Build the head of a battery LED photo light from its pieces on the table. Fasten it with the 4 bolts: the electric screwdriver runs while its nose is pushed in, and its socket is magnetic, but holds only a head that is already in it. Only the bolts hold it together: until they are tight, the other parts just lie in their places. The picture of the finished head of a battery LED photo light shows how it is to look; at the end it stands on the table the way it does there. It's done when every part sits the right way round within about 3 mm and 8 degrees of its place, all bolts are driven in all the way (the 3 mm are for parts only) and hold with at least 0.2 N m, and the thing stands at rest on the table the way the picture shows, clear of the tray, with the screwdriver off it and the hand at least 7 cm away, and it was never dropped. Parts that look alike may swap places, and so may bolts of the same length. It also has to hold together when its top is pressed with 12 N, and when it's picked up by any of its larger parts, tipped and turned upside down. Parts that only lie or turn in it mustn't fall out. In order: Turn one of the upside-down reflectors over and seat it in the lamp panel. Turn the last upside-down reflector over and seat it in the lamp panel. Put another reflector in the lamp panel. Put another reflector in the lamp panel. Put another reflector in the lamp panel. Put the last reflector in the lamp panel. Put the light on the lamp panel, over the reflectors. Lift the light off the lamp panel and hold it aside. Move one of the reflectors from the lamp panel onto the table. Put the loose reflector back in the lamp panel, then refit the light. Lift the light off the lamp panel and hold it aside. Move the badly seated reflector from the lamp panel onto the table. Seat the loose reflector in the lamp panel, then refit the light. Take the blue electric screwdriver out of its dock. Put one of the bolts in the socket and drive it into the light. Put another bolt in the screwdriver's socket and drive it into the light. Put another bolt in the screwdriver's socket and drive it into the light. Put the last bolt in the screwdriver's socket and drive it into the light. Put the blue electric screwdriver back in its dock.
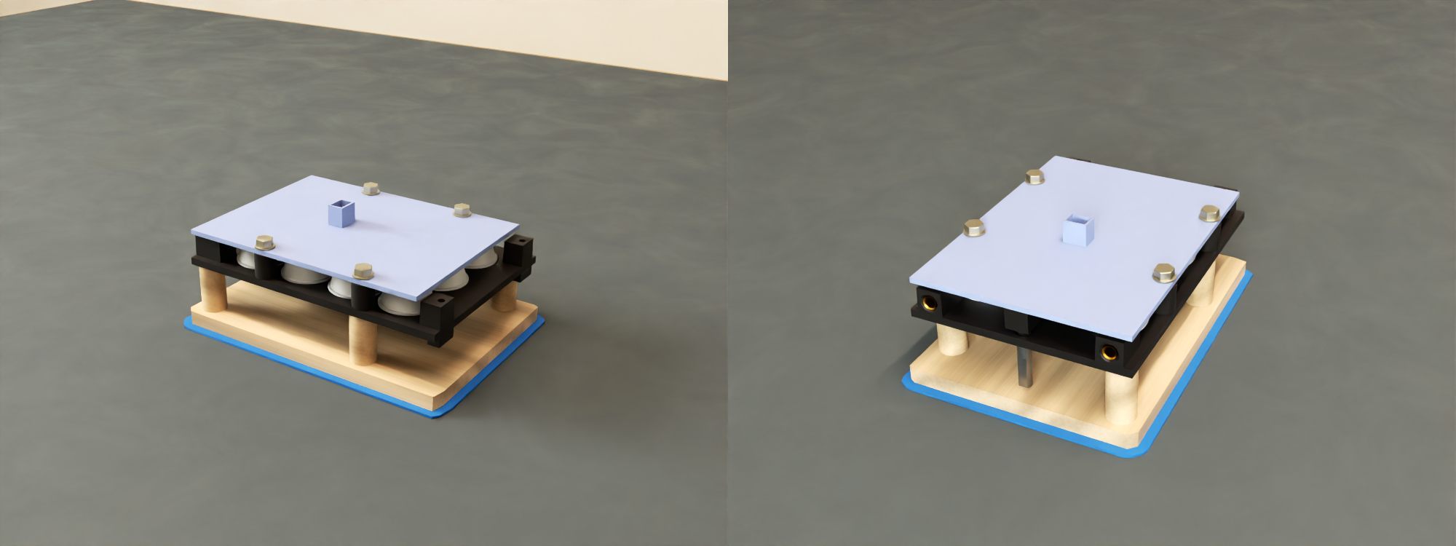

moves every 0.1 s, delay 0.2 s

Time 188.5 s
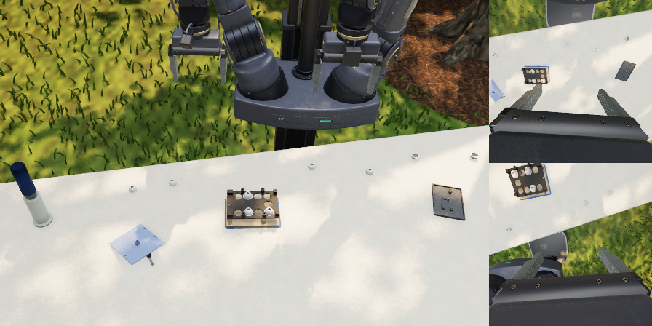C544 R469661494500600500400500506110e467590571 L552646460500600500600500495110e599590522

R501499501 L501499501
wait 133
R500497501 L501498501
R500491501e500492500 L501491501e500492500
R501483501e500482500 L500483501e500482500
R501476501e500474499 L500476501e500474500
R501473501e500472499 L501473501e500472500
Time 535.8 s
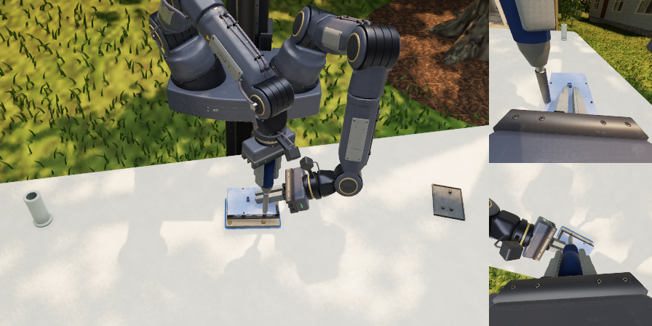C544 R510688431500600501417501444032e465595485 L504715442407535506506501600007e565621464

L500498501
L500496501
hold
hold
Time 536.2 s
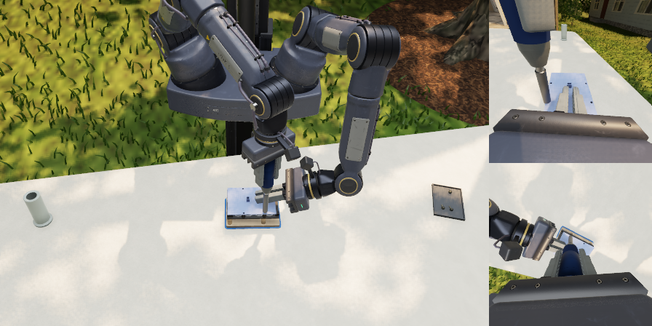C544 R510688431500600501417501444032e465595485 L505715442407535506506501600007e565620464

hold
hold
hold
hold
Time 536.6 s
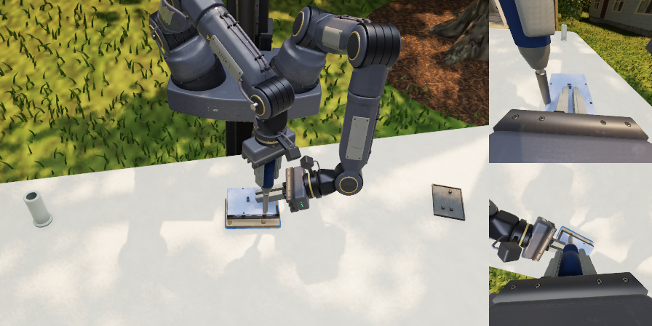C544 R510688431500600501417501444032e465595485 L505714442407535506506501600007e565620464

hold
hold
R499506501
R498506500
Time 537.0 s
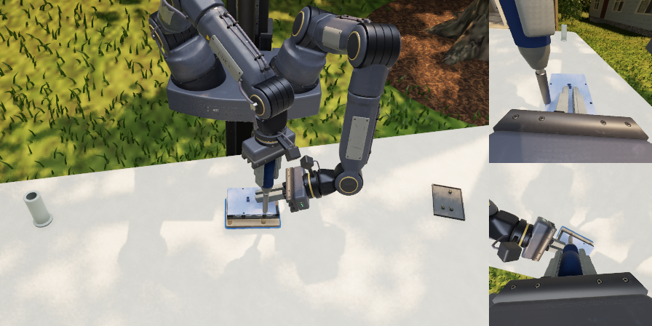C544 R510688431500600501417501444032e465595485 L505714442407535506506501600007e565620464

R499506500
R501505500
R501505502
R500505504
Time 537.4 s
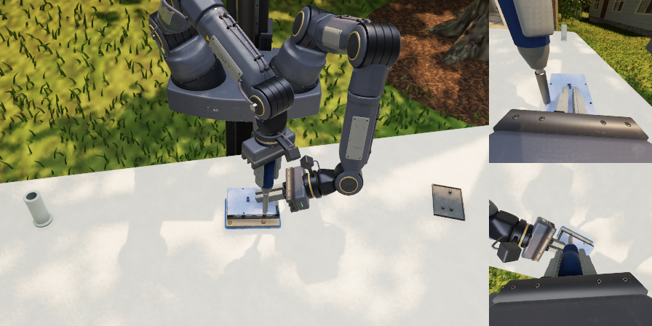C544 R510688431500600502417501444032e465595485 L505714442407535506506501600007e565620464

R498505504
R496505502
R496505500
R497506499
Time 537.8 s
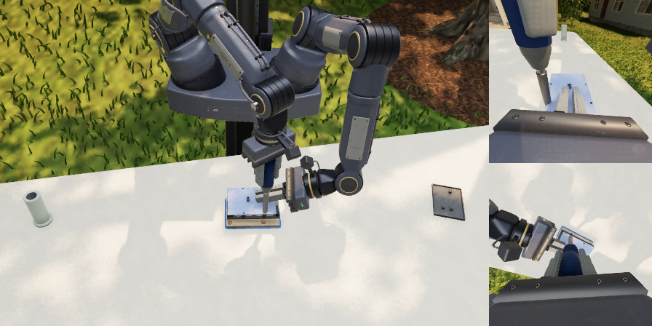C544 R510688431500600500417500444032e465595485 L505714442407535506506501600007e565620464

R499506499
R501505500
R501505501
R500505502
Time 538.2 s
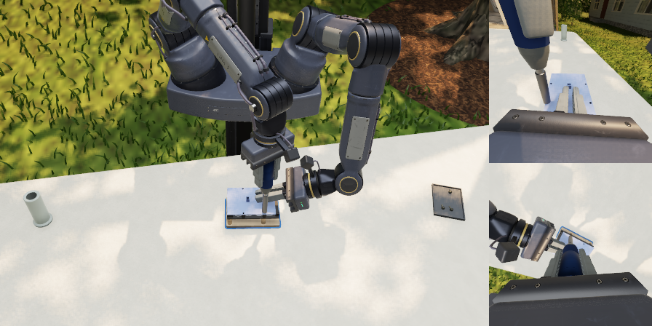C544 R510688431500600502417501444032e465595485 L505714442407535506506501600007e565620464

R499505502
hold
hold
hold
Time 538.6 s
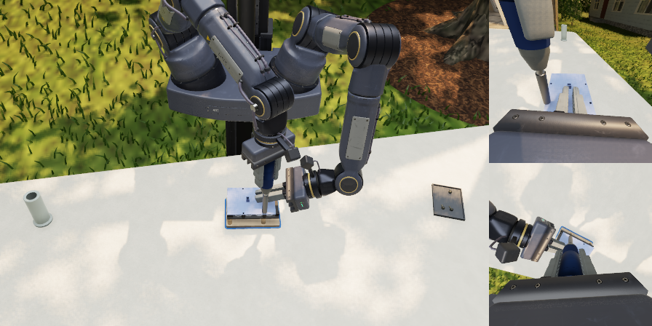C544 R510688431500600501417500444032e465595485 L505714442407535506506501600007e565620464

hold
Re504501501
hold
R500505502 L499500501
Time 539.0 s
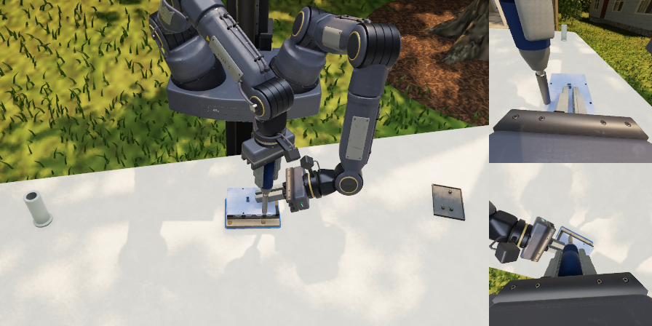C544 R510688431500600501417500444032e465595485 L505714442407535506506501600007e565620464

L499502501
hold
R499505502 L500501501
L499501501
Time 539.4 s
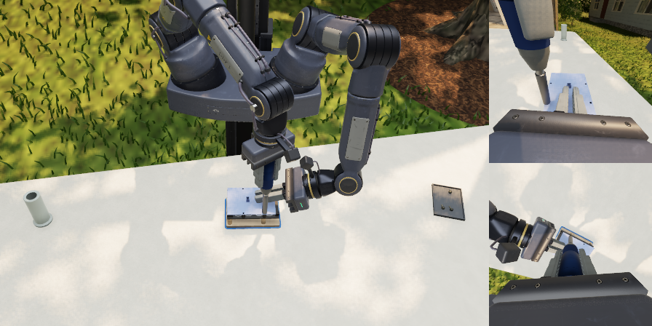C544 R510689431500600501417500444032e466595485 L504715442407535506506501600007e565620464

R499505502
hold
R500506501 L500500501
hold
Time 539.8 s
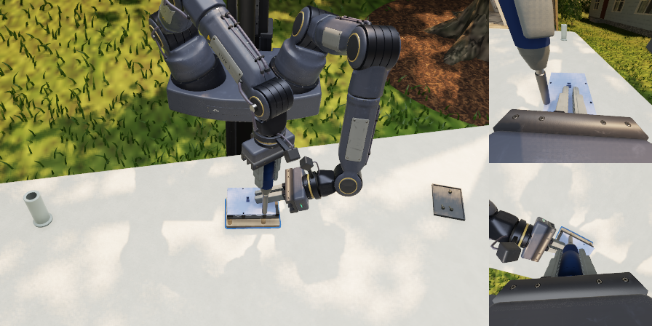C544 R510689431500600501417500444032e466595485 L504715442406535506506501600007e565621464

hold
R499505502
hold
hold
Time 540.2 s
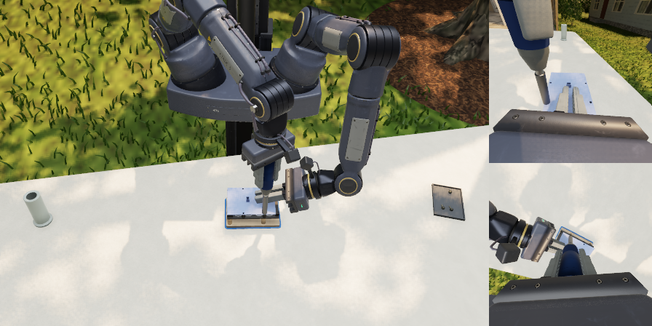C544 R510689431500600501417500444032e466595485 L504715442406535506506501600007e565621464

R499505501
hold
hold
R500506502
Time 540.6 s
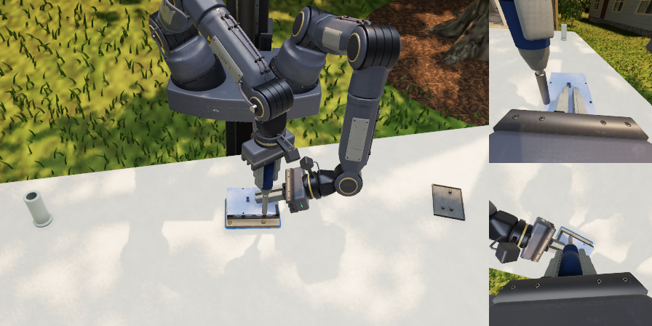C544 R510689431500600501417500444032e466595485 L504715442406535506506501600007e565621464

hold
hold
hold
hold
hold
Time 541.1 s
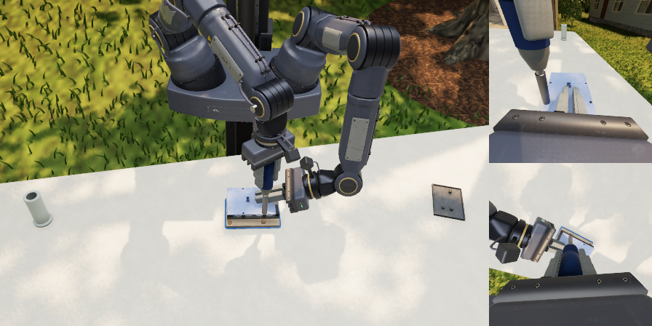C544 R510689431500600501417500444032e466595485 L504715442407535506506501600007e565621464

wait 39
R499505502
R499501502
R500495503
R499490503
R499485502
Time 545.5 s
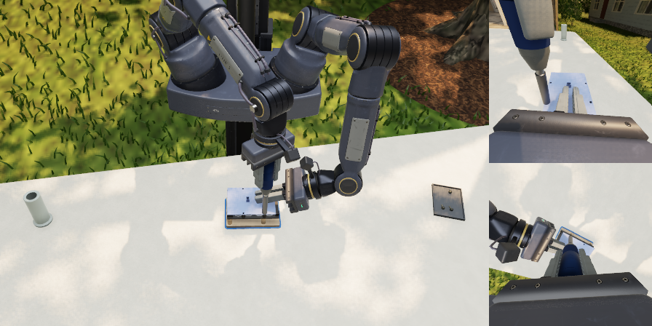C544 R510689431500600501417500444032e466595485 L504715442406535506506501600007e565621464

R499473501
R500466501500501500500 L500499501
R499465504 L503492501
R497469510500501500500 L508483501e499486505
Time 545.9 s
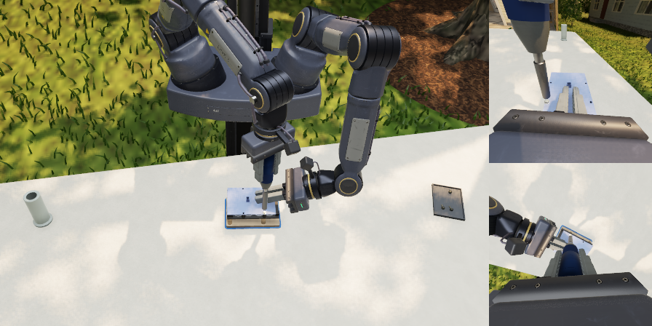C544 R510683431500600501417500444032e465593487 L504715442406535506506501600007e565621464

R493481519500501500500 L520476500
R490492528500501500500 L534475500501500499500
R487501533500501500500 L546484501508497493500
R486504533500502500500 L553494503515494487500
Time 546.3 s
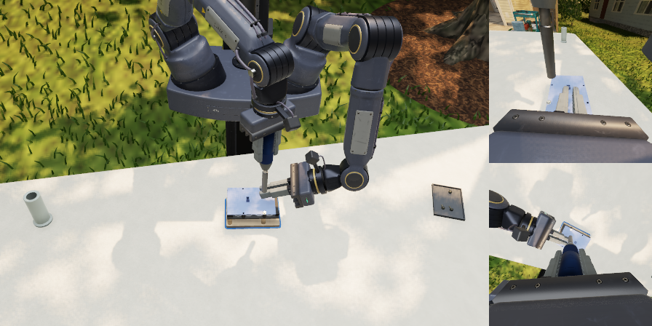C544 R508671435500600501416500446032e462586493 L509709442407535506506501600007e566615466

R488504526 L556500504518491484500
R493502517 L556503503519490483500
R497500508 L555504504518490483500e497491505
L554503505517489483500
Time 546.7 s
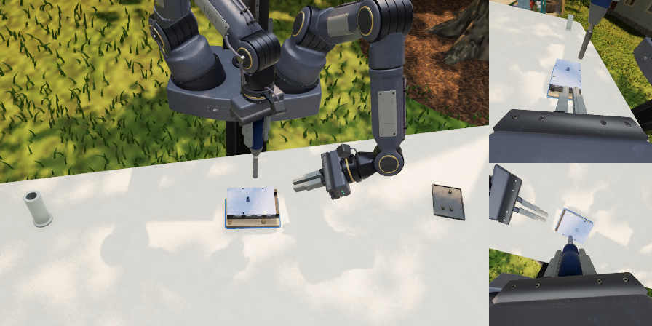C544 R503672448500600500415500447032e456580501 L531705443413549506496482598007e570607472

L555502506516487482500
L553502506515487483500
L555501505515486483500
L557500504514485483500e497502498
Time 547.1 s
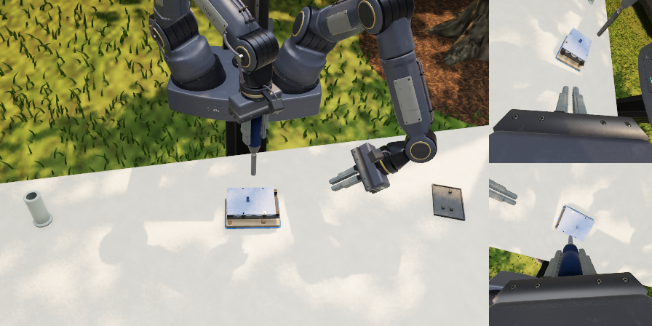C544 R503673449500600501415500447032e456579501 L555707444426567507473462588007e569603475

L558501505512484482500
L558502506511483482500
L558501506511482482500
L557501504510482483500
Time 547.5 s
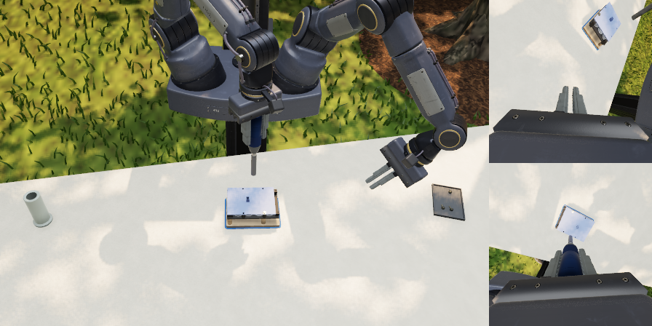C544 R503673449500600501415500447032e456579501 L580707446444582508444455570007e569602475

L558501502508482482500
L561502502507482482500e504517490
L556507503506480482500
L550514504506478480500
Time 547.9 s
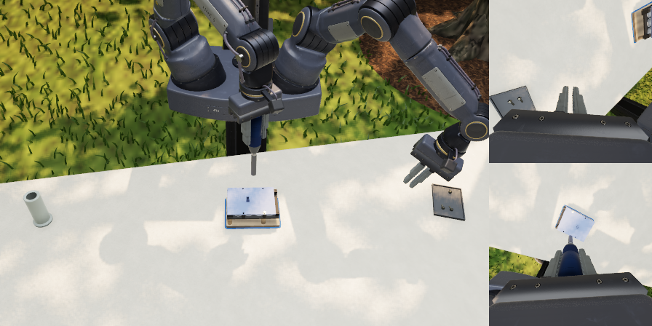C544 R503673449500600501415500447032e456579501 L605708447464593508418465545007e571606473

L537524503504479481500
L525532502502480482500
L512531502501486487500
L502523501500492492500
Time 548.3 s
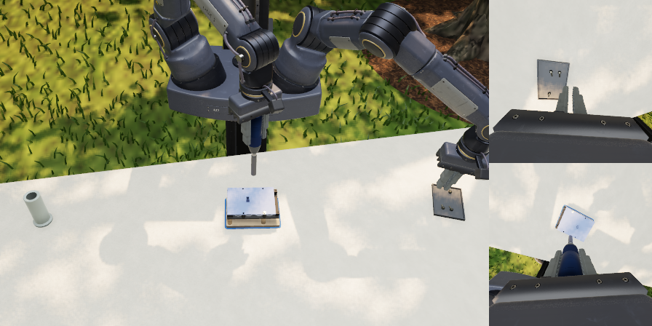C544 R503673449500600501415500447032e456579501 L626714449488599509402487515007e571615468

L499512501
L498504501
hold
hold
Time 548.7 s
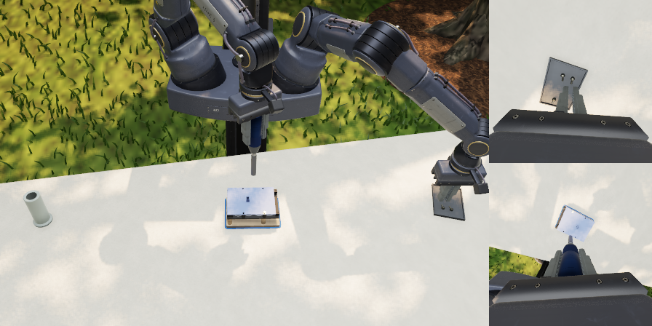C544 R503673449500600501415500447032e456579501 L630725449500600509400500500007e569621464

hold
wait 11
L500500500500502500500
L500502497500506500500
L500505496500509500500
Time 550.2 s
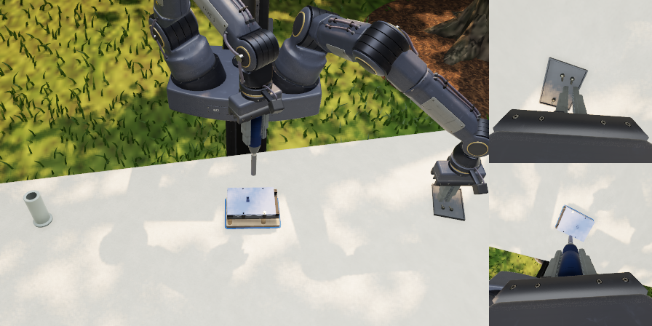C544 R503673449500600501415500447032e456579501 L630725449500600509400500501007e569621464

L500507497500508499500
L500508499500505499500
L499506500
L499504501
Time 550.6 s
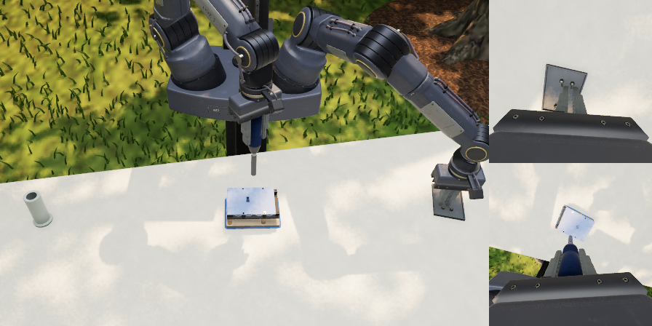C544 R503673449500600501415500447032e456579501 L630727447501600510401500511007e569623464

L500501501499500500500
L500500501499500500493
hold
hold
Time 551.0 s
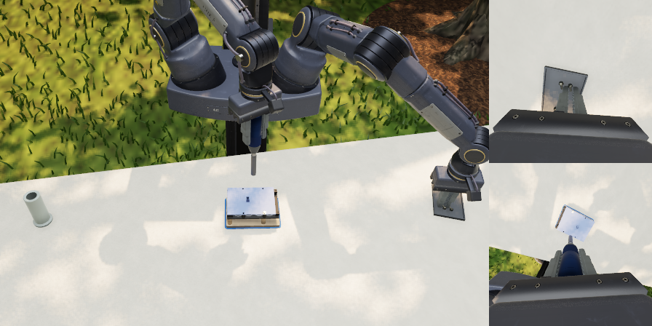C544 R503673449500600501415500447032e456579501 L630729447501600509401500512007e570624464

hold
L499500501
hold
hold
hold
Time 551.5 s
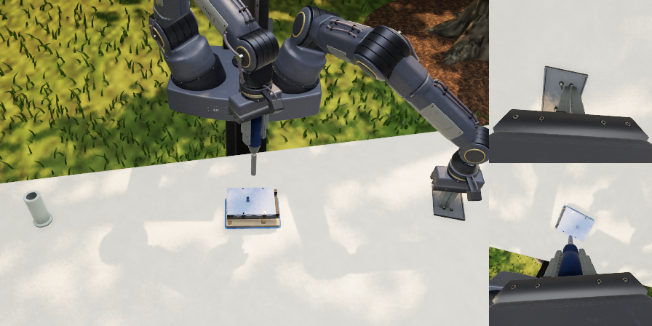C544 R503673449500600501415500447032e456579501 L630729447501600509401500512003e570624464

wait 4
L499496501
L498484502500501501500
L495470502500505505500
L488459501499512512500e505477511
L477458501498517517500
L462467501497520520500
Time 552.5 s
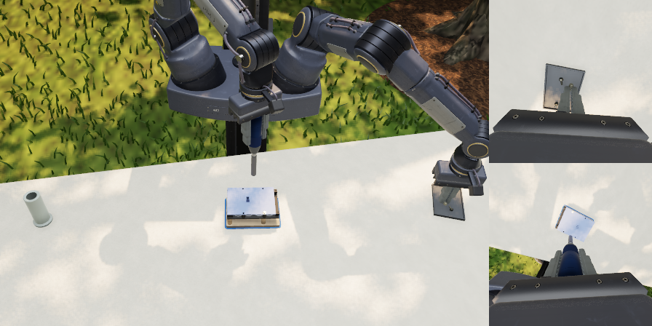C544 R503673449500600501415500447032e456579501 L629723447498600509401497515003e570619465

L450478501496520520500
L444489500495518519500
L439495499494518519500
L439497501493517518500
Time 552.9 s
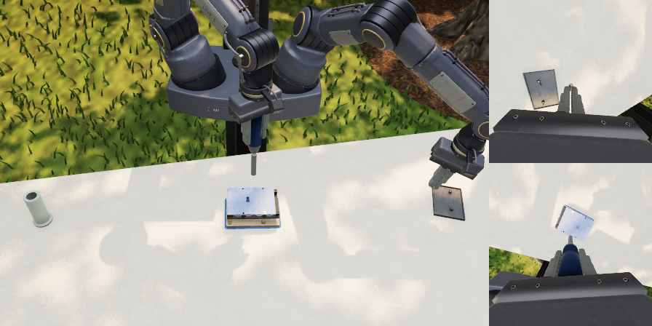C544 R503673449500600501415500447032e456579501 L615709447475596508413474541003e571608471

L440496503492515517500
L439496503491515518500e495492504
L440497502491515518500
L440498500489514518500
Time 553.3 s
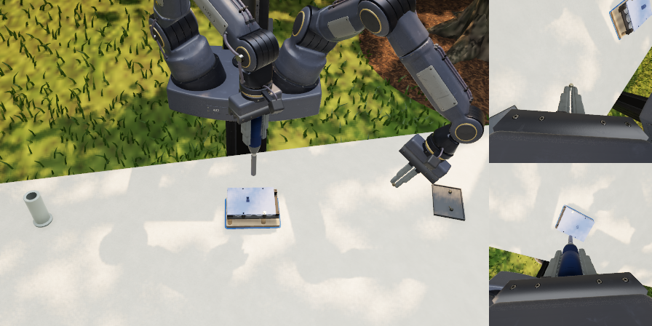C544 R503673449500600501415500447032e456579501 L589708447452588508435459565003e570602475

L441497500488513517500
L440497501487513517500
L439497502487512517500
L443496502486511517500e500507496
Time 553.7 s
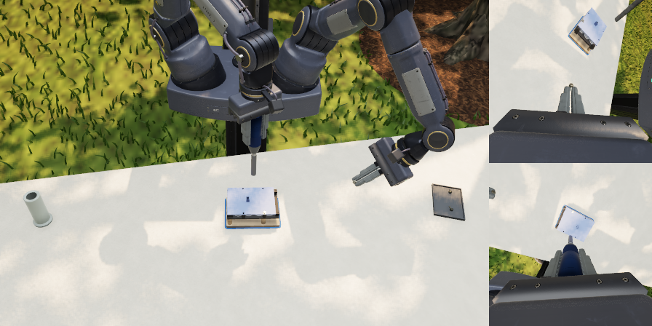C544 R503673449500600501415500447032e456579501 L564707447433574507462457582003e569601476

L443495502485510518500
L444495502485509517500
L443497502484508517500
L443503503483508518500
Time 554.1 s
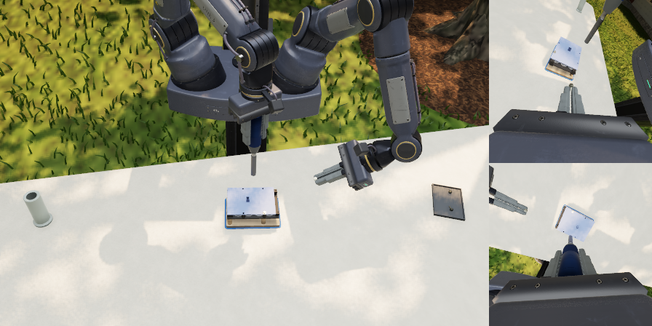C544 R503673449500600501415500447032e456579501 L540706447418556507487469594003e569603475

L447510504484506516500e497529482
L451515505487504513500
L460515505491502509500
L472510503
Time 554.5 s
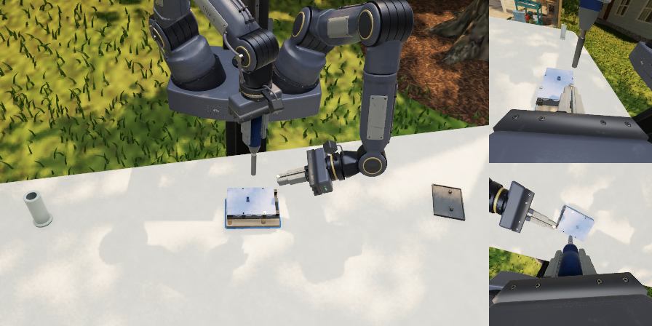C544 R503673449500600501415500447032e456579501 L516707448407535506504492600003e569611469

L482505502
L491501502
hold
L500500501
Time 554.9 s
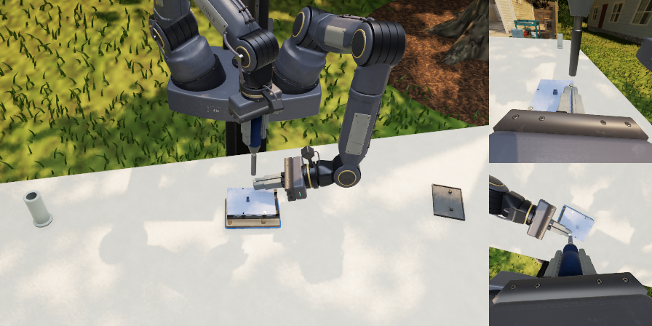C544 R503673449500600501415500447032e456579501 L503711449404528506506500600003e567619465

hold
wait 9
R499501502
R499506502
R499510502
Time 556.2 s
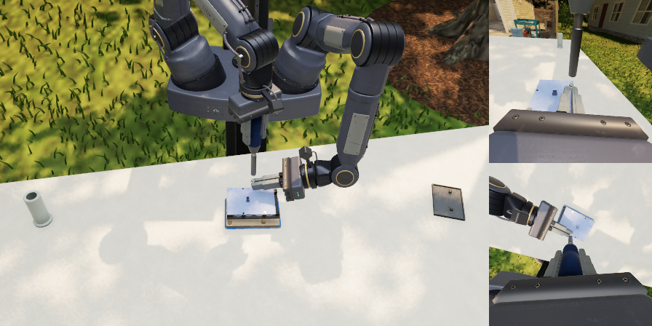C544 R503673449500600501415500447032e456579501 L502712450404528506506500600003e567619465

R499510502
R499507501
R499504501
R499502501
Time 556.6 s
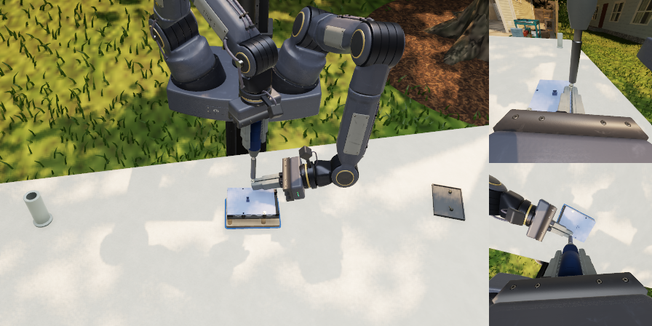C544 R503677450500600501415500447032e456580500 L502712449404528506506500600003e567619465

hold
hold
R500499501
hold
hold
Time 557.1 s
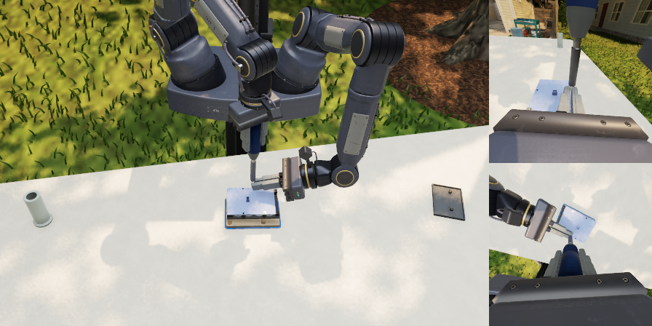C544 R503678450500600501415500447032e456580500 L502712450404529506506500600003e567619465

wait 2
R499500500
R499500497
R500500499
R502500505
R501500507
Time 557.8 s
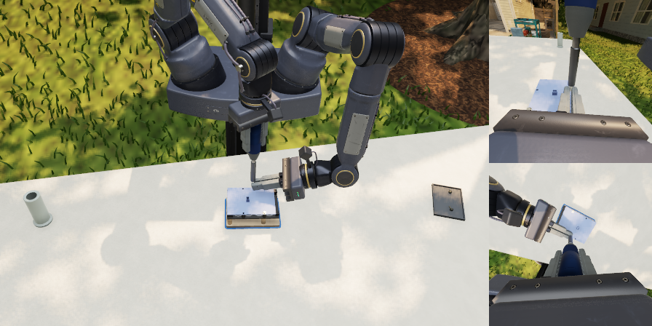C544 R503678449500600501415500447032e457581499 L502712450404529505506500600003e567619465

R495500503
R495500498
R500501497
R504501500 L500498501
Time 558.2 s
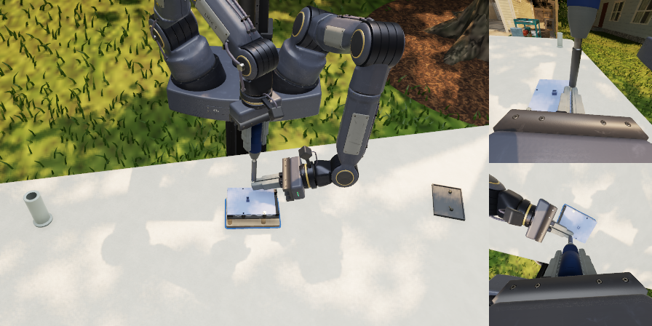C544 R503678450500600500415500447032e456580500 L502712450404529506506500600003e567619465

R502500505
R498500505
R496500500
R497500498
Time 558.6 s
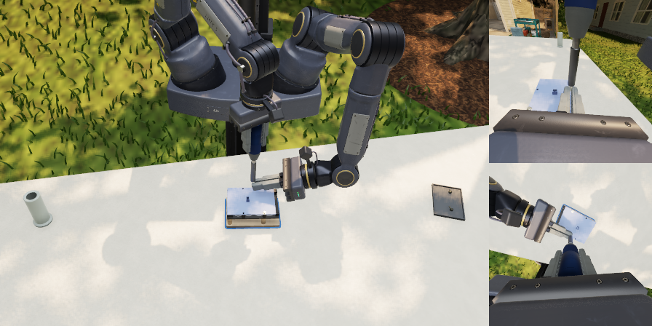C544 R503678450499600500415499448032e457581500 L502712450404529506506500600003e567619465

R500500500
R501500502500506500500 L500498501
R501501502500517500500
R500501502500526500500
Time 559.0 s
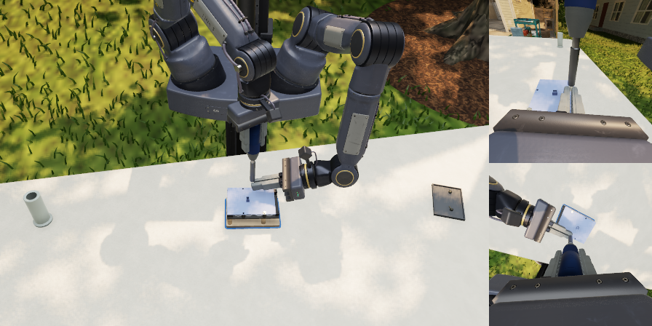C544 R502678449500600501415500447032e456581500 L502712449404529506506500600003e566619465

R500500502500528500500
R500500501500528500500
R500500501500529500500
R500500501500529499500
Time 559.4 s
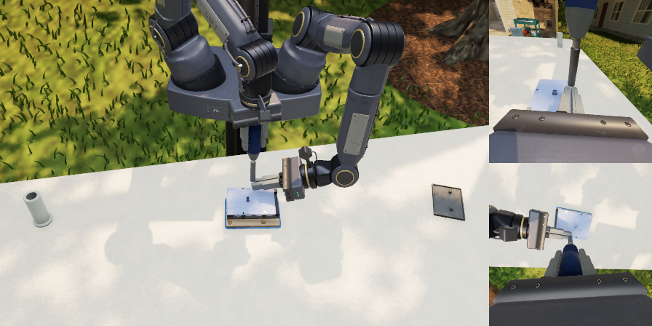C544 R503678450500600500403500477032e459580501 L502712450404529506506500600002e566619465

R500500502500528500500
R500500502500528500500
R500500501500528499500
R500499501500528499500
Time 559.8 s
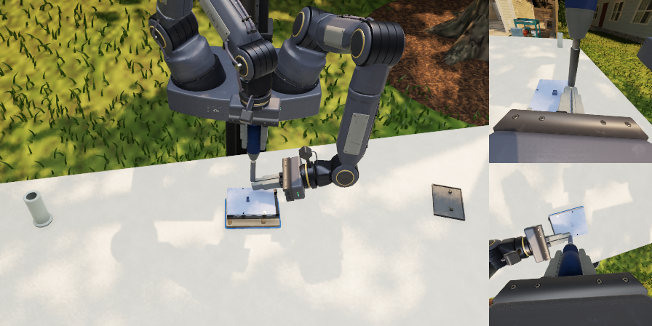C544 R503678450499600500402499519032e463579504 L502712450404529506506500600002e567619465

R499500501500528500500
R500500501500522500500
R499500501500511500500
hold
